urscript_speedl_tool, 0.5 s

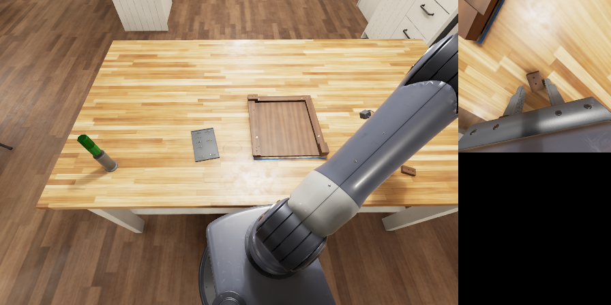R 510 682 414, 0 100 0, 53 0 85, 43. Base. Camera 1481, 0 86 51, 100 0 0

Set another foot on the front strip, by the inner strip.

speedl(in_tool([0.004, 0.000, 0.042, -0.01, -0.01, -0.01]), a=5)
rq_move(154)
set_base([0.000, 0.000, 0.000])
